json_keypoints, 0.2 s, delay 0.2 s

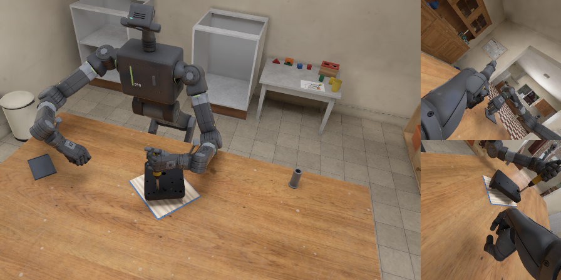R 494 -136 103, 0 0 -100, -27 96 0, 4, tips 18 33 106, 18 60 108, 7 43 75, -10 40 66, -21 39 59. L 489 181 282, -23 -97 9, -96 22 -18, 0, tips 65 -95 79, 22 -34 65, 6 -30 59, -11 -26 54, -29 -43 72. Base. Camera 1317 625 1126, -75 -17 -65, -27 96 7
{"right": {"points": [493.4, -135.8, 223.5, 496.6, -147.2, 103.5, 490.4, -124.4, 103.5], "thumb": [17.7, 33.2, 106.3], "index": [18.1, 60.5, 108.1], "middle": [6.7, 43.1, 74.6], "ring": [-9.8, 39.9, 65.8], "little": [-21.5, 38.6, 59.1]}, "left": {"points": [516.8, 296.8, 271.1, 479.0, 182.8, 279.7, 498.2, 178.5, 283.3], "thumb": [65.5, -95.2, 79.3], "index": [21.5, -33.9, 64.7], "middle": [5.8, -29.8, 58.9], "ring": [-10.8, -26.3, 54.4], "little": [-28.7, -43.0, 71.7]}, "base": [0.0, 0.0, 0.000]}

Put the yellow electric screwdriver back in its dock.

{"right": {"points": [493.7, -135.6, 223.3, 496.9, -147.1, 103.3, 490.6, -124.3, 103.3], "thumb": [17.9, 33.1, 107.2], "index": [18.7, 60.4, 108.1], "middle": [6.6, 43.3, 74.1], "ring": [-9.8, 40.1, 65.7], "little": [-21.3, 38.7, 58.5]}, "left": {"points": [517.3, 297.0, 265.4, 479.2, 183.1, 275.0, 499.0, 178.6, 278.5], "thumb": [63.9, -95.7, 79.5], "index": [21.5, -34.9, 62.1], "middle": [5.5, -32.7, 57.5], "ring": [-11.0, -28.7, 50.0], "little": [-28.8, -42.7, 69.8]}}
